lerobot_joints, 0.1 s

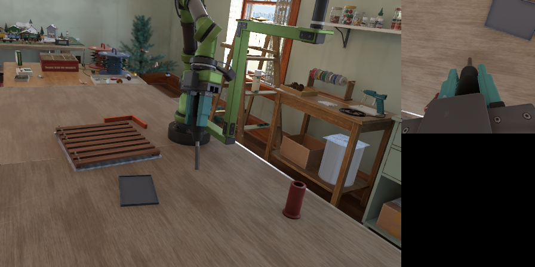R joints -11 13 60 105 -37 60 50, 200 384 219, 18 26 -95, 25 -94 -21, 32. Camera 584 1042 476, -49 -80 -36, -87 48 11
{"j1.pos": -11.2, "j2.pos": 13.4, "j3.pos": 60.3, "j4.pos": 105.3, "j5.pos": -37.0, "j6.pos": 59.7, "j7.pos": 50.3, "grip.pos": 34}

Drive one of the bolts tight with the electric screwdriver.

{"j1.pos": -15.8, "j2.pos": 11.7, "j3.pos": 52.6, "j4.pos": 104.7, "j5.pos": -42.1, "j6.pos": 66.0, "j7.pos": 69.4, "grip.pos": 0}
